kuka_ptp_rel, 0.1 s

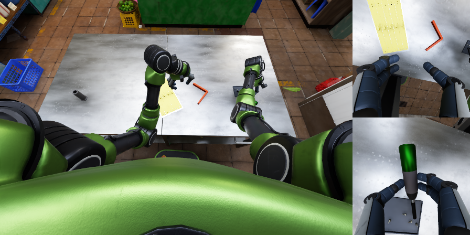R joints 18 36 57 -40 -93 -142, 553 -471 832, -53 -1 -85, -32 93 18, 23, tips 0 -21 144, 12 19 145, -12 19 146. L joints -22 17 130 32 -106 145, 480 0 1047, 18 -7 -98, 26 -96 12, 50, tips 0 34 145, 12 -33 146, -12 -33 146. Torso joints 597. Base. Camera 91 2 1577, 36 2 -93, 6 -100 0

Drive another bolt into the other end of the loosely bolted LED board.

R: PTP_REL {A1 -0.23, A2 -0.11, A3 1.09, A4 -0.45, A5 -0.49, A6 -0.79}
R: GRIP(8.6)
L: GRIP(50.2)
